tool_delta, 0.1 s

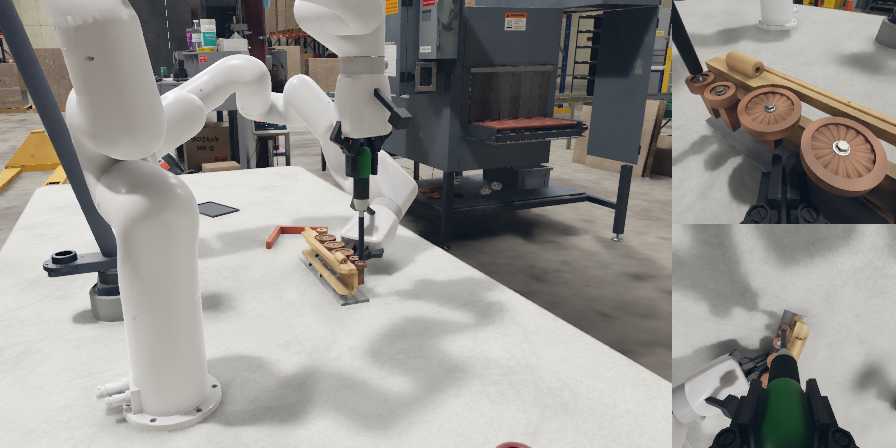R 43 182 984, -1 100 -1, -78 -1 -63, 34. L 24 411 1087, -48 41 -77, -85 0 53, 3. Camera 1201, 0 29 96, 100 1 0

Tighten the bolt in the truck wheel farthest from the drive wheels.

R499500502500500500466 L496501502500499500503
